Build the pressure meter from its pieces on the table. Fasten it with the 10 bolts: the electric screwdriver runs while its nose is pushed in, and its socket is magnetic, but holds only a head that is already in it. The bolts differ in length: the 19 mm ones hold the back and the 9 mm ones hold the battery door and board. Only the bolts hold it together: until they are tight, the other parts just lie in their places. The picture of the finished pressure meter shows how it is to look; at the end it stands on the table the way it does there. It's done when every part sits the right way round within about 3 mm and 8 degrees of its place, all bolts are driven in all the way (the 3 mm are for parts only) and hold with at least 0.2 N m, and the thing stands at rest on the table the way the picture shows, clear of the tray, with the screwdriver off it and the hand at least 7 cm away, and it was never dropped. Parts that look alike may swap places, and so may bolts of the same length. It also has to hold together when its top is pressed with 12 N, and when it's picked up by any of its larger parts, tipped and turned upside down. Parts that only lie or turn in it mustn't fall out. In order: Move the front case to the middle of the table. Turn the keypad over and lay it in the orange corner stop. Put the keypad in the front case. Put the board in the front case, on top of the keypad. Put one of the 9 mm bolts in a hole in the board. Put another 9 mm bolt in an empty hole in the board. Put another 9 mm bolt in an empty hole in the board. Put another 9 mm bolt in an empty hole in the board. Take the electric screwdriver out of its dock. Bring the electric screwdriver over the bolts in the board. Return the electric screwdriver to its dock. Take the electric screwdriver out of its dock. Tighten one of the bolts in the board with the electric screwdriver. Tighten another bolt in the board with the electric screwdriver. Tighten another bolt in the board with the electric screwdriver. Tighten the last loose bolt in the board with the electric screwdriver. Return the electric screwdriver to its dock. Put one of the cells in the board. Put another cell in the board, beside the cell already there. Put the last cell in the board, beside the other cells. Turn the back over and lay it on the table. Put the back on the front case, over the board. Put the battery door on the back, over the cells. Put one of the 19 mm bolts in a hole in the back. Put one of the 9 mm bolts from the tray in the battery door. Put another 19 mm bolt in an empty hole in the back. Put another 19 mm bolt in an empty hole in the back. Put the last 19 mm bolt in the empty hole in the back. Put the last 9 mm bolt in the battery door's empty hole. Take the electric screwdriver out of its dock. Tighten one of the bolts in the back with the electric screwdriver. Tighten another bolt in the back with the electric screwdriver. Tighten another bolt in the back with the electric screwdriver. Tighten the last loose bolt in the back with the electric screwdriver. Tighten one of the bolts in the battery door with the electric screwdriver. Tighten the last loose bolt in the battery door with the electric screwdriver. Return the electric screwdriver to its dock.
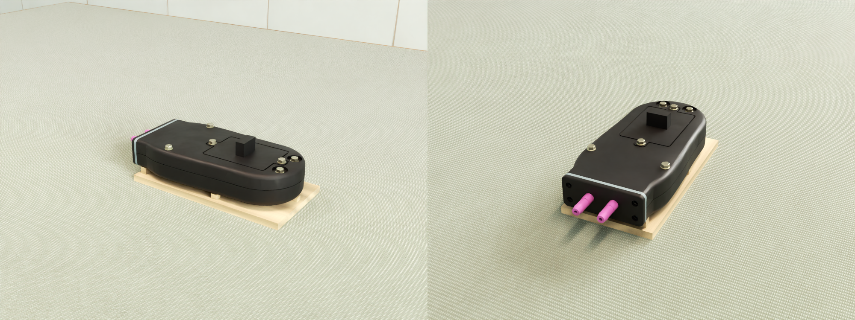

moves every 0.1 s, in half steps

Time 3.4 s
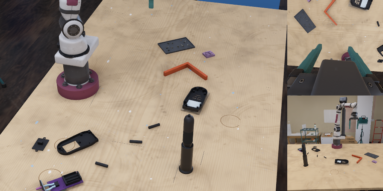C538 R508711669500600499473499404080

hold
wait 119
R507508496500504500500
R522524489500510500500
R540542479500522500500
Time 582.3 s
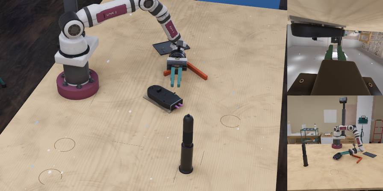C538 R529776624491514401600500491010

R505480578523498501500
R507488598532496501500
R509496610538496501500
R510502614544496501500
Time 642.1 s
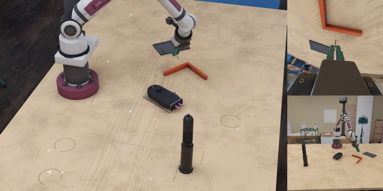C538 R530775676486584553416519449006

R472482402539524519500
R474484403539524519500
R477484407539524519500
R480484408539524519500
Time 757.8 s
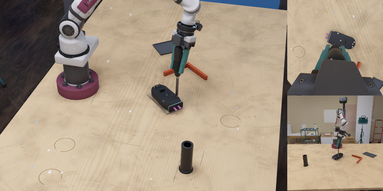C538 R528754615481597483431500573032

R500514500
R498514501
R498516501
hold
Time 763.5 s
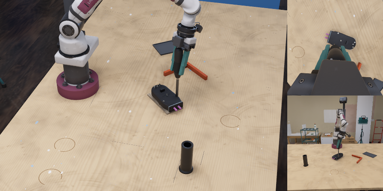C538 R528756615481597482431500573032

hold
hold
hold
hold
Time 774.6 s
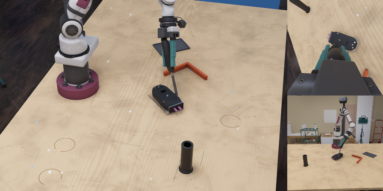C538 R522756626502585448437541565032

R502480493513500509500
R497478490521500512500
R485478500526500515500
R474482512526500515500
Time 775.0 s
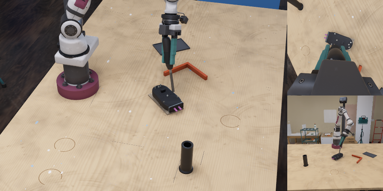C538 R520752625493592462434525571032

R465488521526500515500
R462492524526500515500
R462496520526500517500
R467498516521500514500
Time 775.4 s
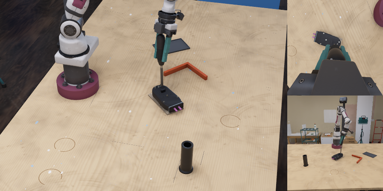C538 R512751629483596479432504573032

R478502511513500509500
R488502508
hold
hold
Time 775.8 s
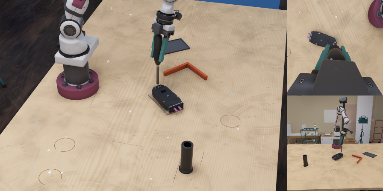C538 R510751631481597483432500573032

hold
hold
hold
hold
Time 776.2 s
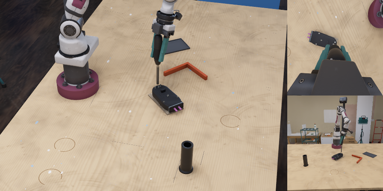C538 R510751631481597483432500573032

hold
hold
hold
hold
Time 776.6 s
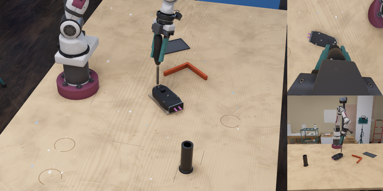C538 R510751631481597483432500573032

hold
hold
hold
hold
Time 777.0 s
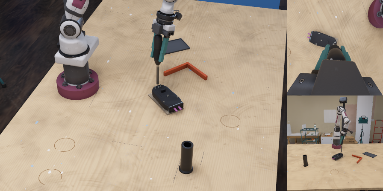C538 R510751631481597483432500573032

hold
hold
hold
hold
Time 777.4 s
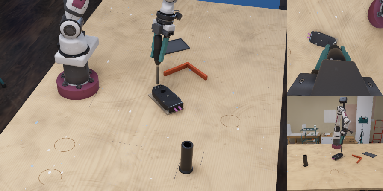C538 R510751631481597483432500573032

hold
hold
hold
hold
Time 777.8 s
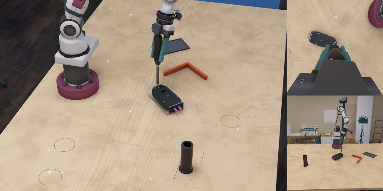C538 R510751631481597483432500573032

hold
hold
hold
hold
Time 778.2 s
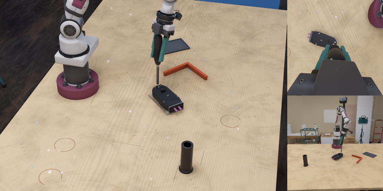C538 R510751631481597483432500573032

hold
hold
hold
hold
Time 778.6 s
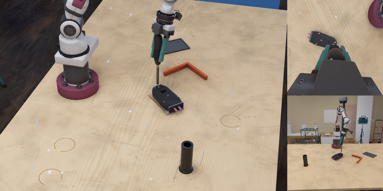C538 R510751631481597483432500573032

hold
hold
hold
hold
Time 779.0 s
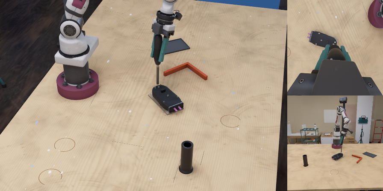C538 R510751631481597483432500573032

hold
hold
hold
hold
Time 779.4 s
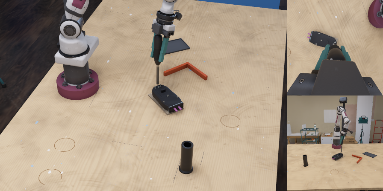C538 R510751631481597483432500573032

R506500505
R513502509
R515500508
R513498507
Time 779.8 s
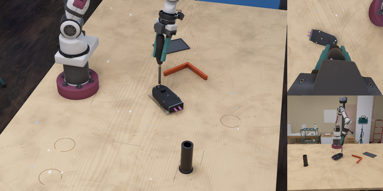C538 R512751632481597482432500573032

R508502504
R503504501499500498500
R500504500
R500504500
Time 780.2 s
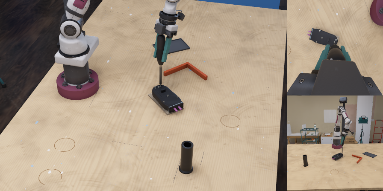C538 R513753632482597482432500573032

R500506500
R500506500
R500506500
R500510500
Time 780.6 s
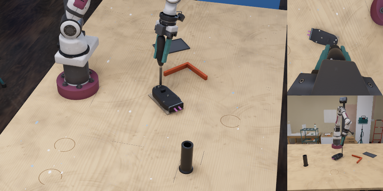C538 R513754632481597482432500573032

R500512500
R500514500
hold
R500512500
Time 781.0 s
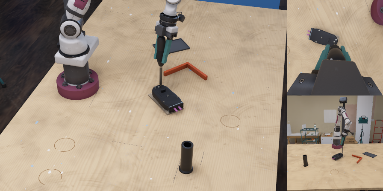C538 R513755632482597482432501573032

hold
hold
hold
hold
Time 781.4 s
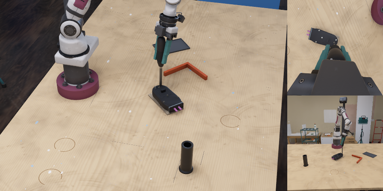C538 R513755632481597482432500573032

hold
hold
R500508500
R500512500
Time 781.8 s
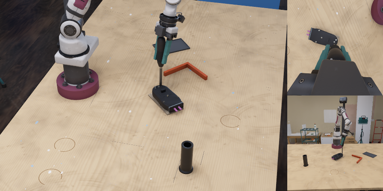C538 R513755633481597482432500573032

R500514500
R498516501
hold
hold
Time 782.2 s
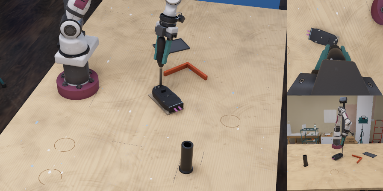C538 R513755633481597482432501573032

R499516498
hold
hold
R498518501
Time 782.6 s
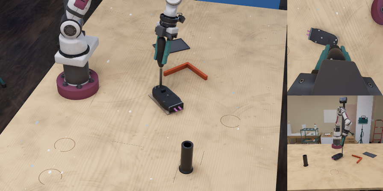C538 R513755633481597482432500573032

hold
hold
hold
hold
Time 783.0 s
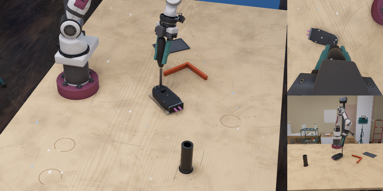C538 R513755633481596482432500573032

hold
hold
hold
hold
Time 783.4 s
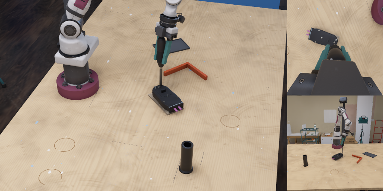C538 R513755633481596482432501573032

hold
R497518499
hold
hold
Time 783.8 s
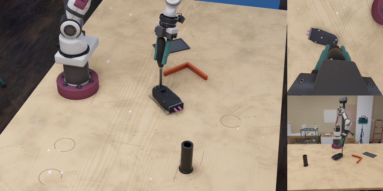C538 R513755633481597482432501573032

R499516498
hold
hold
R498518501
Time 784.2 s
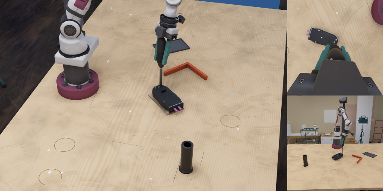C538 R513756632481597482432500573032

hold
hold
hold
hold
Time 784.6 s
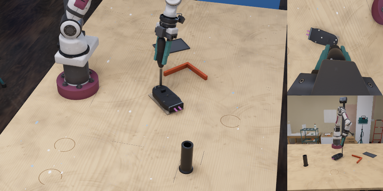C538 R513756633481597482432501573032

hold
hold
hold
hold
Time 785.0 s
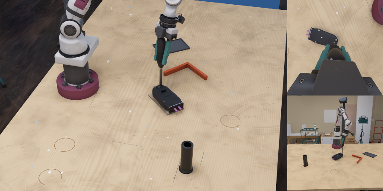C538 R513756633481597482432501573032

hold
R497518499
hold
hold
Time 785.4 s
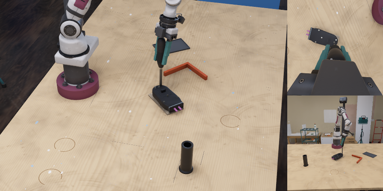C538 R513756633481597482432501573032

R499516498
hold
hold
R498516501
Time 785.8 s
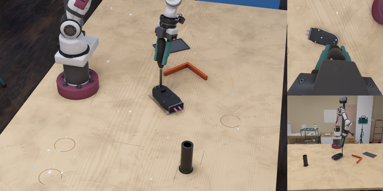C538 R513756633481597482432500573032

hold
hold
R497516499
hold
